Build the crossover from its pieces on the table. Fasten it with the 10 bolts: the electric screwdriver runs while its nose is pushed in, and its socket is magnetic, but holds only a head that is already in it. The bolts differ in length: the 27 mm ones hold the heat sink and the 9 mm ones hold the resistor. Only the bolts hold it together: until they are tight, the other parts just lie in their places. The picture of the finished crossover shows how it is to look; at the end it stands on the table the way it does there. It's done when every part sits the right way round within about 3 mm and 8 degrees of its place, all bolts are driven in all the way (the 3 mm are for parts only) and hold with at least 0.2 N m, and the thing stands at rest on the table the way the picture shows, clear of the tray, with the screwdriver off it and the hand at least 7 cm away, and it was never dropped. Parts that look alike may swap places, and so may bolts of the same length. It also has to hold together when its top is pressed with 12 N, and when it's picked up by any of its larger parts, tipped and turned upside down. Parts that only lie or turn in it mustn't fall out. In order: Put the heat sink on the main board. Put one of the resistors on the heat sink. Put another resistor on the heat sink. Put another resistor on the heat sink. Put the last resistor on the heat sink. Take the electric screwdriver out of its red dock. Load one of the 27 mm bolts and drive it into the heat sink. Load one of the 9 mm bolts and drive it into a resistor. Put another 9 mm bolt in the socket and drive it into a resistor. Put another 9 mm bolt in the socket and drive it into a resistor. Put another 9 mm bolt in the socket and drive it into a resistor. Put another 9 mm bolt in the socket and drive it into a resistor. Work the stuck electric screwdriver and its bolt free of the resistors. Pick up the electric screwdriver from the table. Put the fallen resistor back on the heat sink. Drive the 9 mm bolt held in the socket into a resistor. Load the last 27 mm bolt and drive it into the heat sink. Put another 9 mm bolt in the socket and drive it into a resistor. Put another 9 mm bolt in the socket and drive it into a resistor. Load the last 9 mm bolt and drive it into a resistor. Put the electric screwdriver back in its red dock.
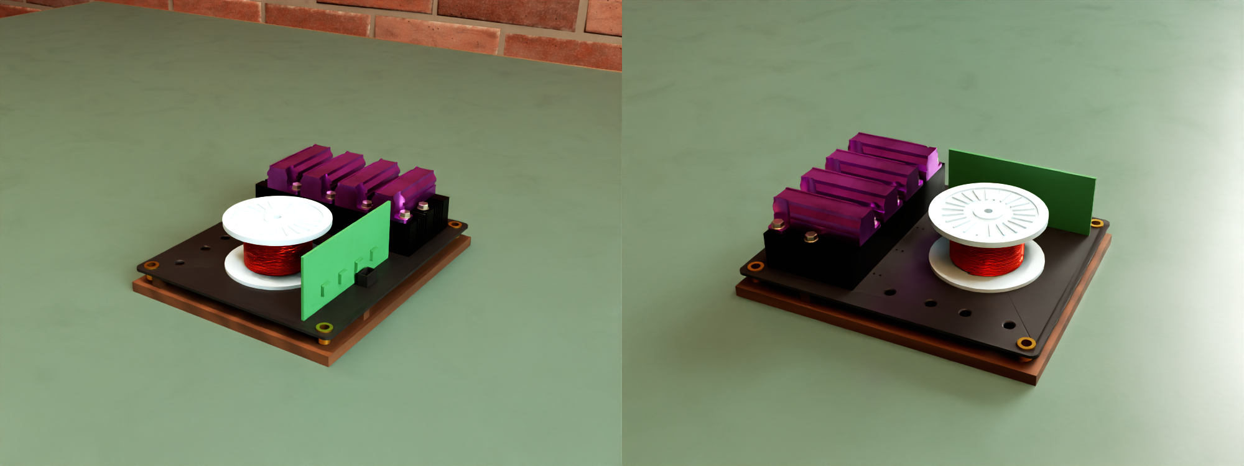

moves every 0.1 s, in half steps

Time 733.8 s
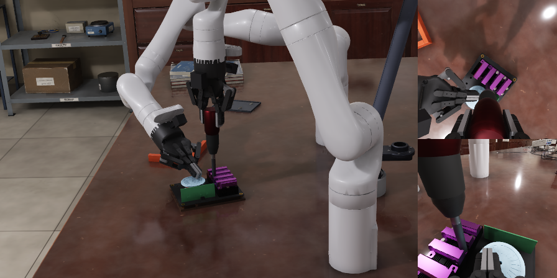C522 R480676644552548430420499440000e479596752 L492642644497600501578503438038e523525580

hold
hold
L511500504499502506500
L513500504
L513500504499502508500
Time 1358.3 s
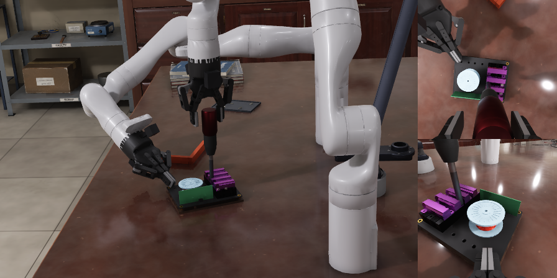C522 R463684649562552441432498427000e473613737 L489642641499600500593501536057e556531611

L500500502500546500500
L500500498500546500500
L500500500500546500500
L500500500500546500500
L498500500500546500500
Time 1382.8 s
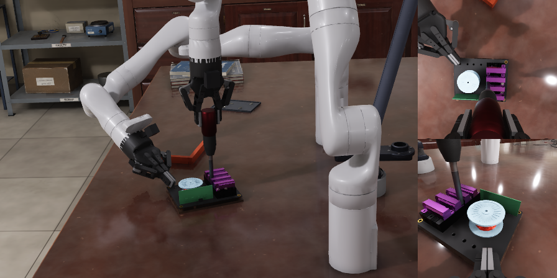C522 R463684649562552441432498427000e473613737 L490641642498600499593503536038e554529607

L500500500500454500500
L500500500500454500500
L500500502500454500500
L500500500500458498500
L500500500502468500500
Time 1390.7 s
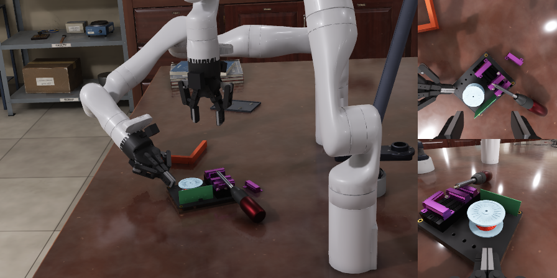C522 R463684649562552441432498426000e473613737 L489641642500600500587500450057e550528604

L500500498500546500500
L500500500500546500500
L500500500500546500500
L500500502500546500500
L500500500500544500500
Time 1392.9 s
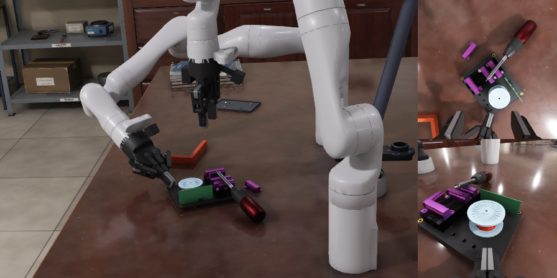C522 R463684649562552441432498426000e473613737 L490641642500600500466500406057e541524595

hold
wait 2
L500502500500500500460
L500502500500500500460
L500500500500500500460
L500500500500500500468
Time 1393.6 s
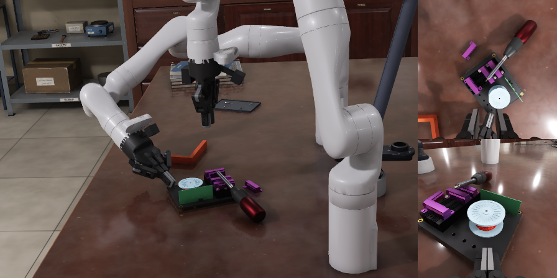C522 R463684649562552441432498426000e473613737 L490642642500600500466500406021e541524595

hold
hold
hold
hold
hold
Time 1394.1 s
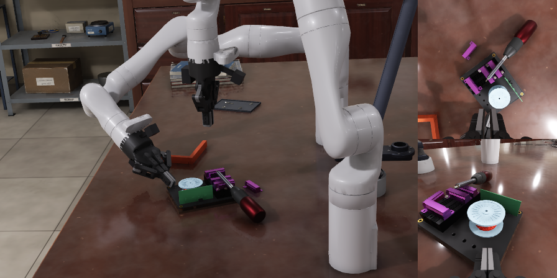C522 R463684649562552441432498426000e473613737 L490642642500600500466500406000e541524595

hold
hold
hold
hold
hold
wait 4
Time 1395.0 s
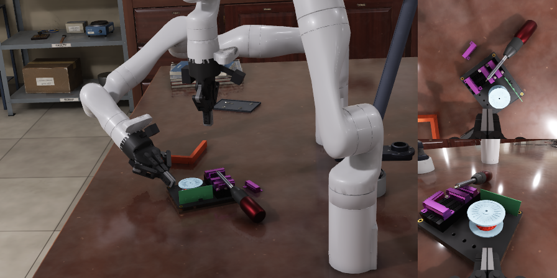C522 R463684649562552441432498426000e473613737 L490642642500600500466500406000e541524595

hold
hold
hold
hold
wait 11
L500500500500500500540
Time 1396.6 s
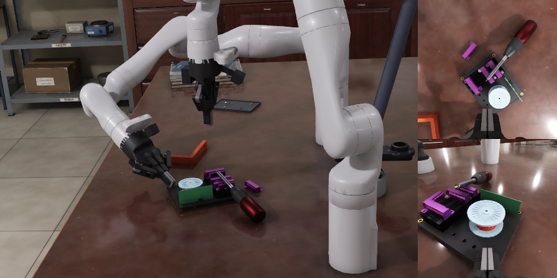C522 R463684649562552441432498426000e473613737 L490642642500600500466500406000e541524595

L500500500500500500540
L500500500500500500540
L500500500500500500540
L500500500500500500527
hold
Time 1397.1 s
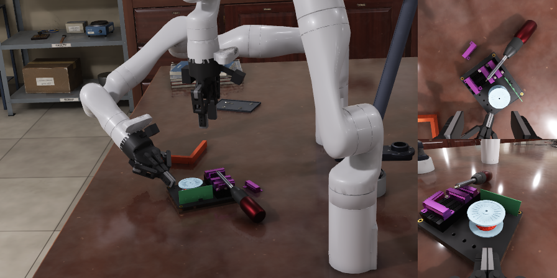C522 R463684649562552441432498426000e473613737 L490642642500600500466500406057e541524595

hold
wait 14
L500502500
hold
L500504500
hold
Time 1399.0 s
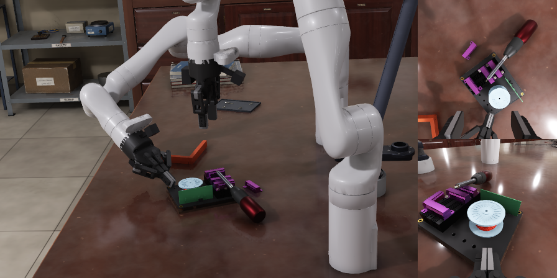C522 R463684649562552441432498426000e473613737 L490642642500600500466500406057e541524595

L500504500
hold
hold
hold
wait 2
L500500500500500500460
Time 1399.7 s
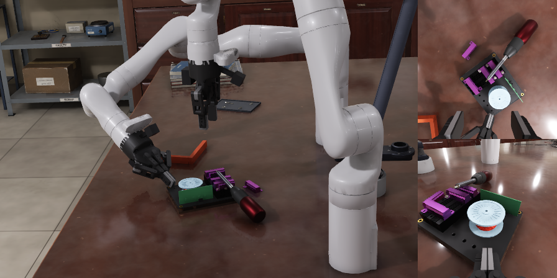C522 R463684649562552441432498426000e473613737 L490642642500600500466500406057e541525595

L500500500500500500460
L500500500500500500460
L500500500500500500460
L500500500500500500477
hold
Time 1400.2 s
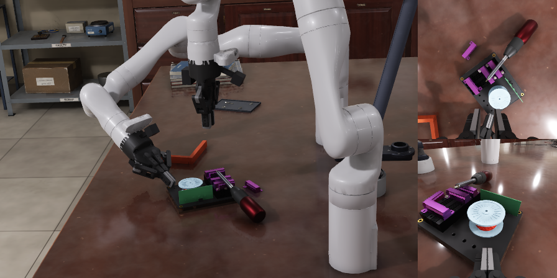C522 R463684649562552441432498426000e473613737 L490642642500600500466500406013e541525595

hold
hold
hold
hold
hold
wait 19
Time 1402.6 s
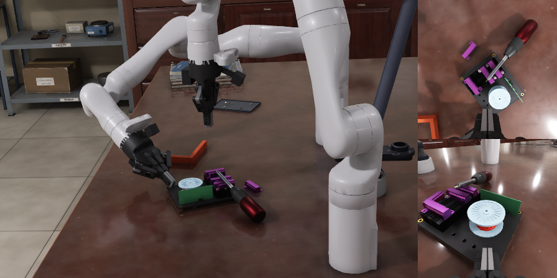C522 R463684649562552441432498426000e473613737 L490642642500600500466500406000e541525595

Le460494464
hold
hold
hold
hold
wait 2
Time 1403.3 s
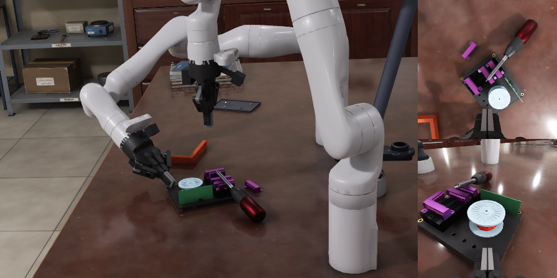C522 R463684649562552441432498426000e473613737 L490642642500600500466500406000e536524591

hold
hold
hold
hold
hold
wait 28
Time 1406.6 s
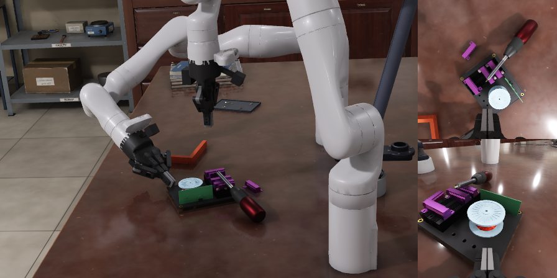C522 R463684649562552441432498426000e473613737 L490642642500600500466500406000e536524591

hold
hold
hold
hold
hold
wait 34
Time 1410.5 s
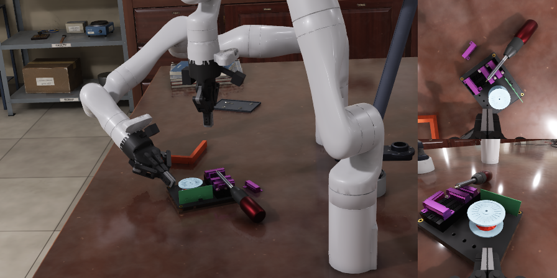C522 R463684649562552441432498426000e473613737 L490642642500600500466500406000e536524591

hold
hold
hold
hold
hold
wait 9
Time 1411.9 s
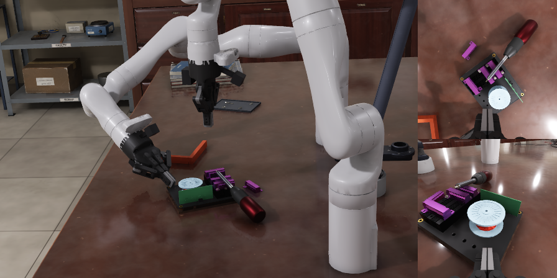C522 R463684649562552441432498426000e473613737 L490642642500600500466500406000e536524591

hold
hold
hold
hold
hold
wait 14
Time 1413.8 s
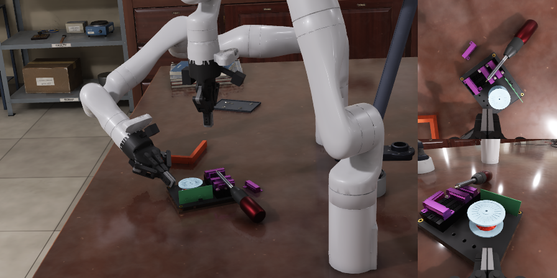C522 R463684649562552441432498426000e473613737 L490642642500600500466500406000e536524591

hold
hold
hold
hold
hold
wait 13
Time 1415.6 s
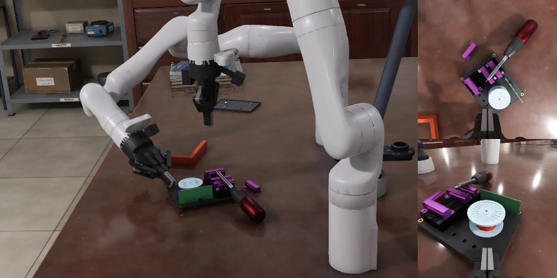C522 R463684649562552441432498426000e473613737 L490642642500600500466500406000e536524591

hold
hold
hold
hold
hold
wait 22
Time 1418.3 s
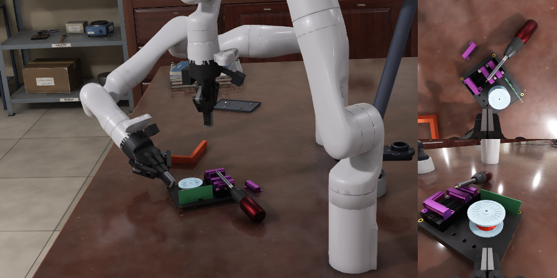C522 R463684649562552441432498426000e473613737 L490642642500600500466500406000e536524591

hold
hold
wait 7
R503522506
R503514504
R501504504
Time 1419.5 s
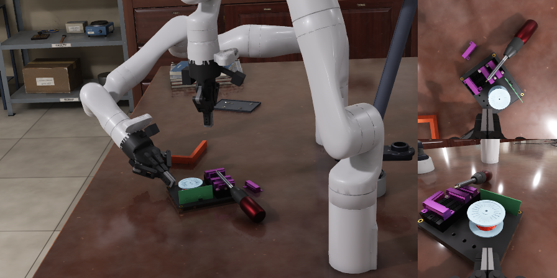C522 R463684649562553442432499427000e473612737 L490642642500600500466500406000e536524591

R500494502
R498484500
R498476498
R498482498
R502510502
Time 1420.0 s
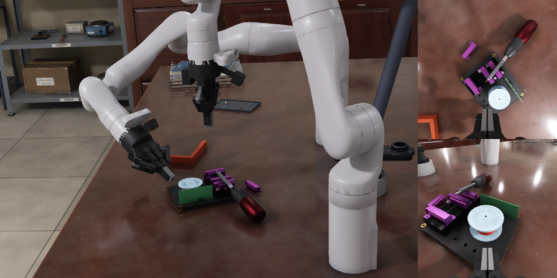C522 R463680649562554443432500427000e473609737 L490642642500600500466500406000e536524591

hold
hold
hold
hold
hold
hold
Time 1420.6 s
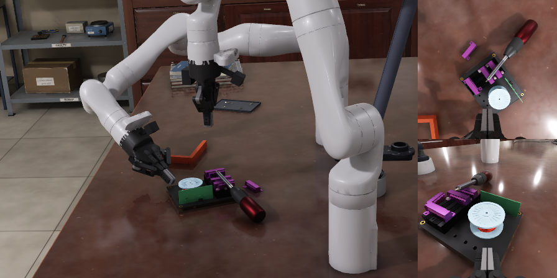C522 R463682649562553443432500427000e473610737 L490642642500600500466500406000e536524591

hold
R500494500
R500486500
R500486500
hold
hold
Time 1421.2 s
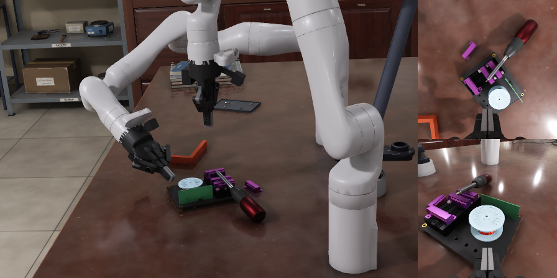C522 R463680649562553443432500427000e473609737 L490642642500600500466500406000e536524591

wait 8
L500496500500500500540
L500486500500500500540
L498474498500500500540
L494464489500500500540
R500496500 L492460471500500500523
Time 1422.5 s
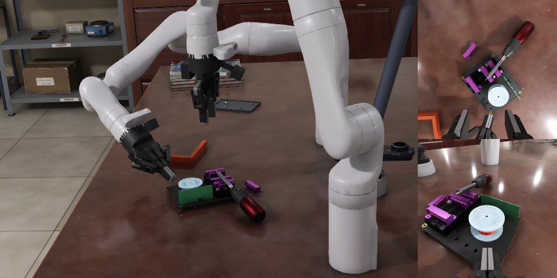C522 R463680649562553443432500427000e473609737 L490638641500600500466500406052e537523589

R500486500 L486464446
R502474498 L483474426
R503458495504500501500 L478486410
R513448490511500504540 L477492404
R521442481520500509540 L474492397
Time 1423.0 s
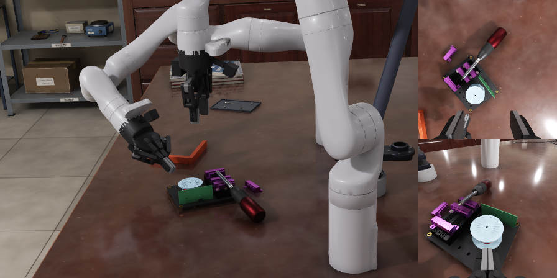C522 R464672648561556444432501427000e475601737 L485632622500600500466500406055e540519576

R536450468528500514540 L476490396
R548462456537500519540 L476490394
R559474451544502524532 L476492394
R561488448548504525500 L474490393
R555494451547504527500 L472490393
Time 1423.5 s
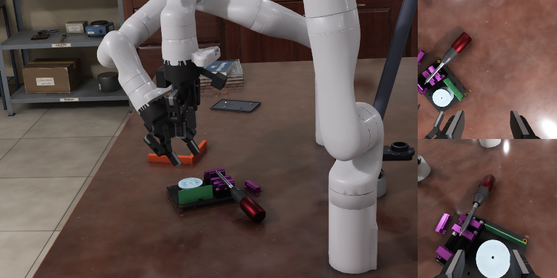C522 R477664638549581467429515431056e483571721 L478629594500600500466500406055e544516566

R553498451544504526500 L474492395
R550498454540504526500 L474494397
R550500456538504527500 L472490399500500500500
R548502458539504528500 L470490397
R550504458537506531500 L472492397
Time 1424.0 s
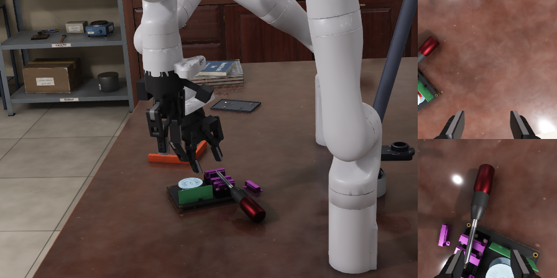C522 R490664626527596499422521441055e499554691 L471627567500600501466500406055e544516561

R552510458537506531500 L474492399
R554512453537506533500 L476490411
R556516453537504533500 L481492428
R552520456535504531500 L486494448
R541522463531504528500 L491496465
